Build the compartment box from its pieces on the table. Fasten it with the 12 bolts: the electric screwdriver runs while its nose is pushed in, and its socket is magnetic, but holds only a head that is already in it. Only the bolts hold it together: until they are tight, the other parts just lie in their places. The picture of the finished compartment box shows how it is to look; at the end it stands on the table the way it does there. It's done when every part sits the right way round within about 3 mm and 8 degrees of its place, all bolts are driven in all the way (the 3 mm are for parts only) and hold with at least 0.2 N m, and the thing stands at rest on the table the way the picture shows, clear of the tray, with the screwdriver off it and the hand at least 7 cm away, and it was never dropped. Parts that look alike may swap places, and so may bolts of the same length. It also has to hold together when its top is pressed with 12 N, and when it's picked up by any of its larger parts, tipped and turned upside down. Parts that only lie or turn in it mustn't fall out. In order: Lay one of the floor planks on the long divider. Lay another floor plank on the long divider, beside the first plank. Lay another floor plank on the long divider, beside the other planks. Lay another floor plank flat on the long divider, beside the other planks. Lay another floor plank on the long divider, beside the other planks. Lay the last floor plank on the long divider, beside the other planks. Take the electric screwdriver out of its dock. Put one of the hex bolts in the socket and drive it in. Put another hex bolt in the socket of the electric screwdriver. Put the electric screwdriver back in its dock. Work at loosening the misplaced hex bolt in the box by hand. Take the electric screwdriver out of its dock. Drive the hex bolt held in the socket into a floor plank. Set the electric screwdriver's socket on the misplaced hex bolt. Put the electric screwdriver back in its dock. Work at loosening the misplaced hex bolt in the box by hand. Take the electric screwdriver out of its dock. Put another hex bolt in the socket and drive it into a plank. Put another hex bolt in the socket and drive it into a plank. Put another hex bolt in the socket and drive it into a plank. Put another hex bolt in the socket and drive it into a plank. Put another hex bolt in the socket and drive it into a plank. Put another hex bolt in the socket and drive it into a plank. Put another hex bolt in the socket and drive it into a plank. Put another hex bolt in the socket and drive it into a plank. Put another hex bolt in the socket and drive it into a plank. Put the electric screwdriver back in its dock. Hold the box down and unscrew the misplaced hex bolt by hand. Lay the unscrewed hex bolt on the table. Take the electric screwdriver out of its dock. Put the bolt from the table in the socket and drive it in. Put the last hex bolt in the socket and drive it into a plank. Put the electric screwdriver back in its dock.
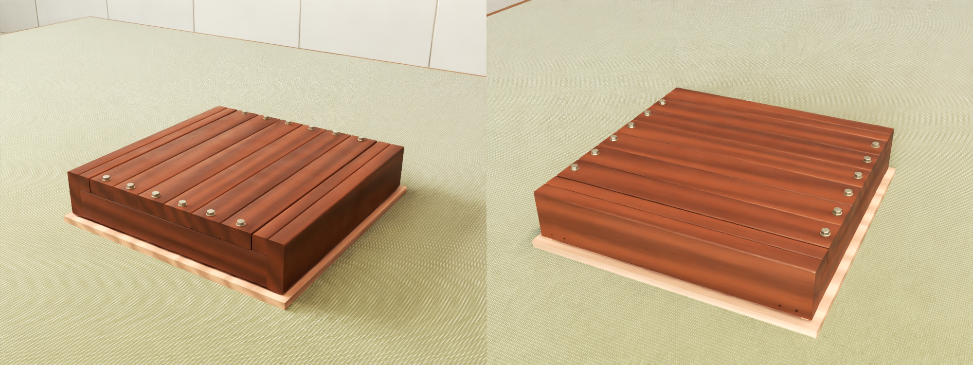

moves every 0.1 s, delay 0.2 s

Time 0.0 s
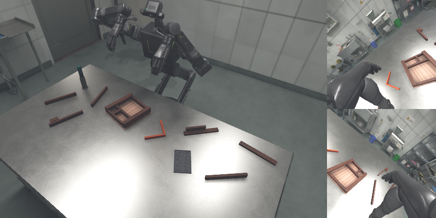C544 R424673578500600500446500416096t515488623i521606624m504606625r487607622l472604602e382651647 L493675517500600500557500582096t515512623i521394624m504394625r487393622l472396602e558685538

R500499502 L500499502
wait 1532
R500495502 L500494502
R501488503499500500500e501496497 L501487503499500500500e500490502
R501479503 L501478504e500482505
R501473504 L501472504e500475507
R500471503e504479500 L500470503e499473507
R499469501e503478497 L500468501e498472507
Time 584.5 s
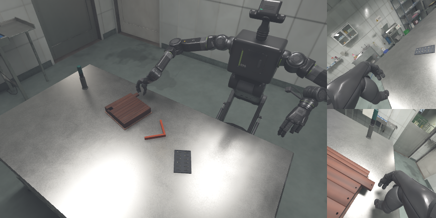C544 R460757563487598487429500570036t514521624i524572625m506572625r490540566l479539559e522693616 L641700418478595478570531565036t515479625i524428626m507428626r490460566l479461560e743681465

R497501491497500502500
R494501490
R492499490
R492499491
R492499491
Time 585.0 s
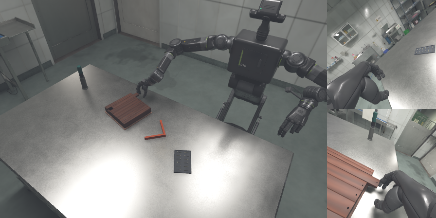C544 R459759558482597482429500571036t514521624i524572625m506572625r490540566l479539559e522694616 L641700418478595478570531565036t515479625i524428626m507428626r490460566l479461560e743681465

R493499491
R494499492
R495499494
R496499495
R497499496
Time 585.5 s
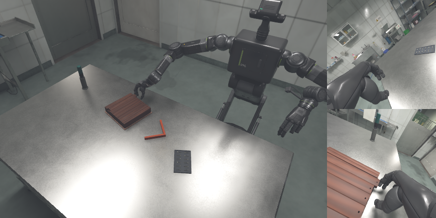C544 R455759554482597482429500571036t514521624i524572625m506572625r490540566l479539559e522697610 L641700417478595478570531565036t515479625i524428626m507428626r490460566l479461560e743681465

R498498497
R499498498
hold
R500499499
hold
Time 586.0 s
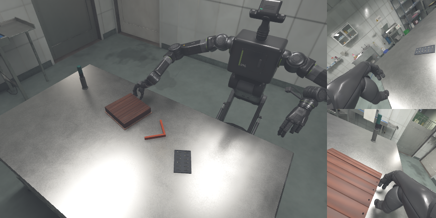C544 R454758552482597482429500571036t514521624i524572625m506572625r490540566l479539559e522699608 L641700417478595478570531565036t515479625i524428626m507428626r490460566l479461560e743681465

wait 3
R503498503
R505496505
R506486506
R505475505
R503465503
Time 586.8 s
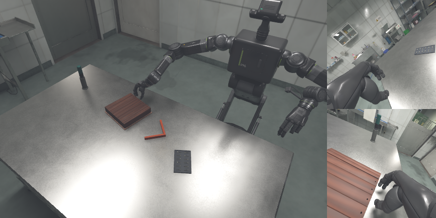C544 R455757554482597482429500571036t514521624i524572625m506572625r490540566l479539559e522698609 L641700417478595478570531565036t515479625i524428626m507428626r490460566l479461560e743681465

R502460502
R500465501
R500475500
R500487499
hold
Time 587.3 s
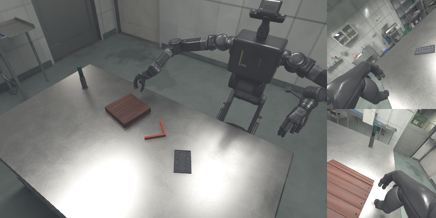C544 R456741555482597482429500571036t514521624i524572625m506572625r490540566l479539559e521691613 L641700417478595478570531565036t515479625i524428626m507428626r490460566l479461560e743681465

hold
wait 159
Rt503501500
Rt524513499i500503497m500501499r500500502l500500501
Rt546532488i499505489m500505495r499504513l499500506
Rt548551471i499507486m499509491r498516528l496506517
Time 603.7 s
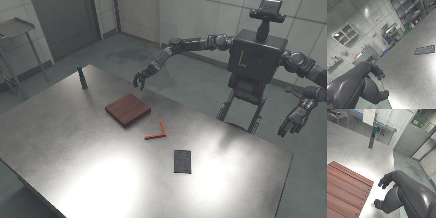C544 R456739555482597482429500571036t515521624i524572625m506572625r490540566l479539559e521690613 L641700417478595478570531565036t515479625i524428626m507428626r490460566l479461560e743681465

Rt524560458i500507485m499509489r497530533l492518524
Ri500505491m499507494r498529523l493525521
Rt499520482i500503495m500504496l493519513
Rt495507495m500502498r500511503l495510506
Rt496503499r500507502l497506503
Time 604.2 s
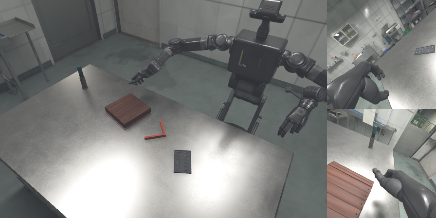C544 R456739555482597482429500571000t569588586i523579607m505582613r487567602l473556585e521690613 L641700417478595478570531565036t515479625i524428626m507428626r490460566l479461560e743681465

R501498500t497502499r500504501l499504501
R502489498498499501500
R503477495495497502500
R504465492492496504500
R505459490491495504500
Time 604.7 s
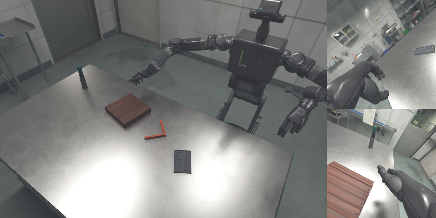C544 R456738554482597481429500570000t564595580i523581605m505584611r487578606l468569591e521690614 L641700417478595478570531565036t515479625i524428626m507428626r490460566l479461560e743681465

R505454489489494504500
R505450488488493505500
R505448488488493505500
R506449487488493505500
R507455484488493505500
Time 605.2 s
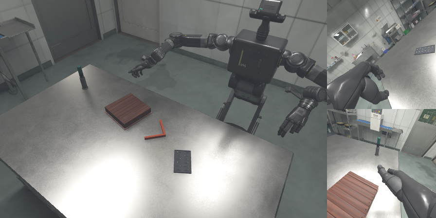C544 R458717549478590463422506563000t565595579i523581605m505584611r487578606l469569591e521681620 L641700417478595478570531565036t515479625i524428626m507428626r490460566l479461560e743681465

R509462480488493505500
R511472473487493505500
R514481466487493505500
R515492460487493505500e496509491
R516498455486493505500
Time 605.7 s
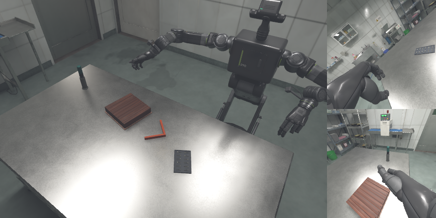C544 R462695539476578442415511551000t565595579i523581605m505584611r487578606l469569591e522675623 L641700418478595478570531565036t515479625i524428626m507428626r490460566l479461560e743681465

R517502453486492506500
R519504452486492506500
R520504453486492506500
R519503453486493506500
R518502453486493506500
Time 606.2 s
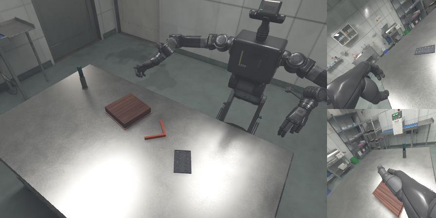C544 R471693515478560423408513536000t565595579i523581605m505584611r487578606l469569591e520683616 L641699417478595478570531565036t515479625i524428626m507428626r490460566l479461560e742681464

R518502452486493505500
R518502452486492505500
R517503453486492506500
R518503453486493506500e508528469
R518503454486493506500
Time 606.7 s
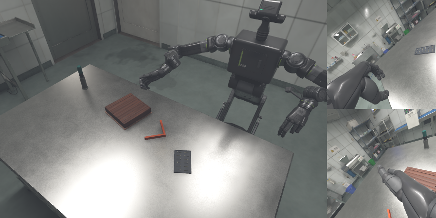C544 R480694490485537408403511520000t565595579i523581605m505584611r487578606l469569591e520699602 L641700417478595478570531565036t515479625i524428626m507428626r490460566l479461560e743681465

R517502453486493506500
R516504453486493505500
R515502456487493505500
R513502462489494504500e515519467
R509501472492496503500
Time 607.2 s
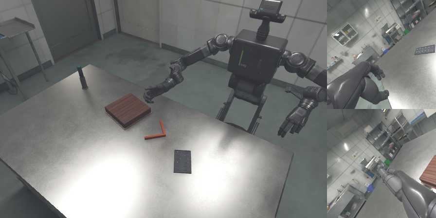C544 R490695465496512401400504505000t565595579i523581605m505584611r487578606l469569591e526713584 L641700417478595478570531565036t515479625i524428626m507428626r490460566l479461560e743681465

R505500481494498502500
R502499491496499501500
hold
R500499502500500500500
hold
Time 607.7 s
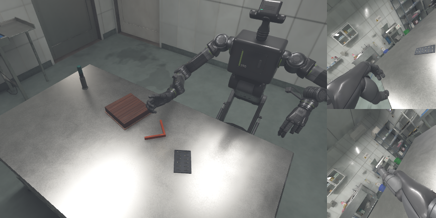C544 R494696451503499400400499497000t565595579i523581605m505584611r487578606l469569591e532720571 L641700417478595478570531565036t515479625i524428626m507428626r490460566l479461560e743681465

R500499501
B500499500
B501492498
B501482495
B502470492
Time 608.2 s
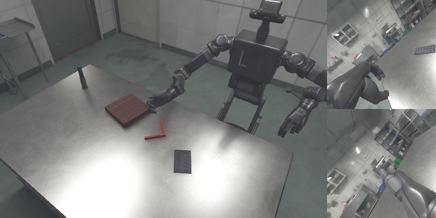C544 R494696450503499400400499497000t565595579i523581605m505584611r487578606l469569591e532720571 L641700417478595478570531565036t515479625i524428626m507428626r490460566l479461560e742681465

B502459490
B503450488
B503443486
B504438484
B504436484
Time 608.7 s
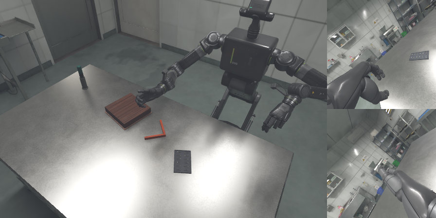C544 R476696464500499400400499500000t565595579i523581605m505584611r487578606l469569591e518720584 L622700426477595479572531563036t515479625i524428626m507428626r490460566l479461560e724682470

B504436484
B503437484
B503439485
B503447487
B503455489
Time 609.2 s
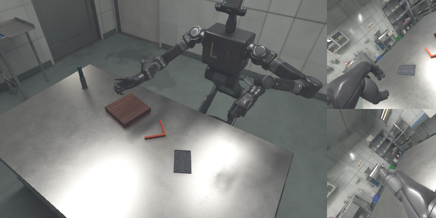C544 R445696489494499400400499506000t565595579i523581605m505584611r487578606l469569591e490720609 L588700443476595480575531559036t515479625i524428626m507428626r490460566l479461560e690681484

B502464491
B501475493
B501487496
B501493498
B502490498
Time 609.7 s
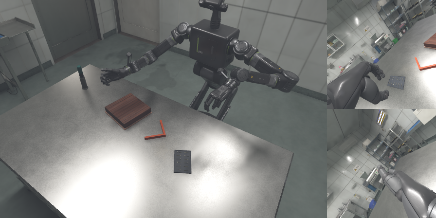C544 R419696512490498401401499510000t565595579i523581605m505584611r487578606l469569591e473720626 L560700460476595481577531555036t515479625i524428626m507428626r490460566l479461560e668681494

B504479495
B507466492
B509455489
B510448487
B511441485
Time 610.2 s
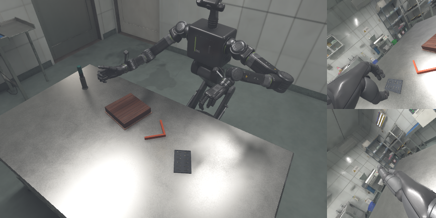C544 R414695516489499401401498511000t565595579i523581605m505584611r487578606l469569591e465720633 L555700462474595482578531555036t515479625i524428626m507428626r490460566l479461560e657681497

B512438484
B512437484
B512437484
B511438485
B510443486
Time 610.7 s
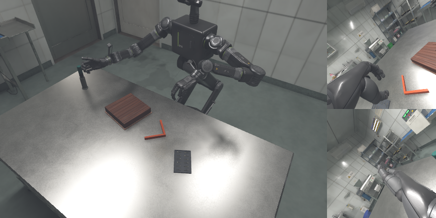C544 R381696542483499401401499517000t565595579i523581605m505584611r487578606l469569591e440720656 L519700481474595483581531550036t515479625i524428626m507428626r490460566l479461560e624681509

B509450488
B508459489
B506469492
B504481495
B502492498
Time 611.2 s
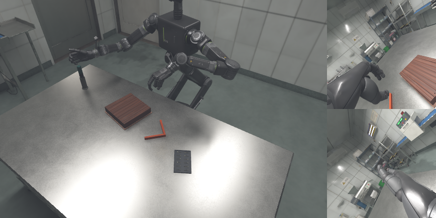C544 R350696571478498402402499522000t565595579i523581605m505584611r487578606l469569591e417720678 L484699503473595484584531545036t515479625i524428626m507428626r490460566l479461560e595681523

hold
hold
hold
hold
hold
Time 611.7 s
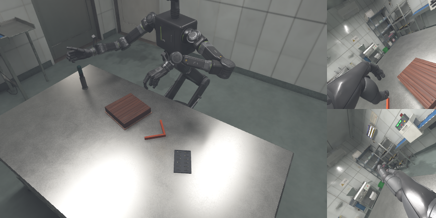C544 R346695575477499403403499523000t565595579i523581605m505584611r487578606l469569591e414720682 L480700505473595485584531545036t515479625i524428626m507428626r490460566l479461560e590681525

hold
hold
hold
hold
hold
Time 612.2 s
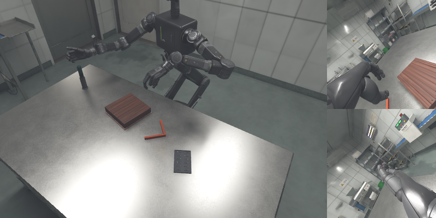C544 R346696575477499403403499523000t565595579i523581605m505584611r487578606l469569591e414720682 L479700505473595485584531545036t515479625i524428626m507428626r490460566l479461560e589681525

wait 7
R499502502
R498508504
R497514505
R497519506
R498524505500501500500
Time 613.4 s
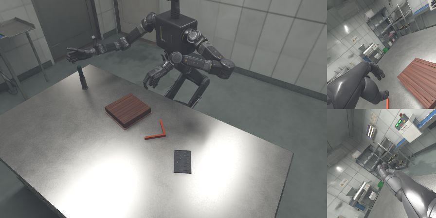C544 R345697575477499403403499523000t565595579i523581605m505584611r487578606l469569591e414721682 L479700505473595485584531545036t515479625i524428626m507428626r490460566l479461560e589681525

R499528504
R501529502
R501529501
R501527500
R499524500
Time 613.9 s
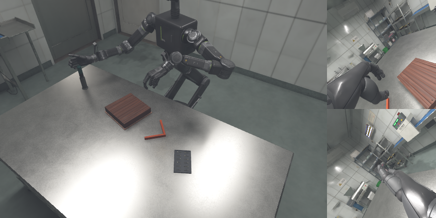C544 R345712577476499403403499524000t565595579i523581605m505584611r487578606l469569591e420728682 L479700505473595485584531545036t515479625i524428626m507428626r490460566l479461560e589681525

R498518499
R498513498
R497508498
R498506498
R499503499
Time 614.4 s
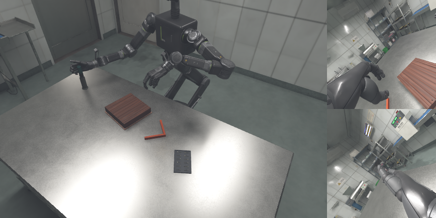C544 R344722576476499403403499524000t565595579i523581605m505584611r487578606l469569591e427733677 L479700505473595485584531545036t515479625i524428626m507428626r490460566l479461560e589681525

hold
hold
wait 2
Ri500491495m500490495r500491495l501492496
Ri499487493m500486492r501487492l501489493
Ri499487493m500486492r501487492l501490493
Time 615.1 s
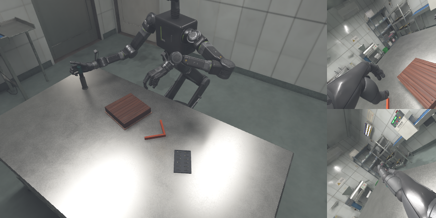C544 R343724575476499403403499524000t565595579i523581605m505584611r487578606l469569591e428734675 L479700505473595485584531545036t515479625i524428626m507428626r490460566l479461560e589681525

R499499500i500489491m500488490r501489491l501492492
R498499499i500491491m500490490r500490490l500500501
R498499498i500492490m500491489r500492489
R498499499i500493490m500493489r500493489
Ri500494490m500493489r500494489
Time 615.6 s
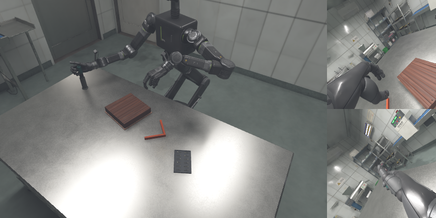C544 R343724575476499403403499524000t565595579i523562592m505563597r488559592l470555582e427734675 L479700505473595485584531545036t515479625i524428626m507428626r490460566l479461560e589681525

R500499500i500494489m500493488r500494489
R500499500i500499498m500493488r500494488
Ri500502503m500494488r500501501
Ri500500499m500501500r500500499l500498498
Ri500500499m500500499
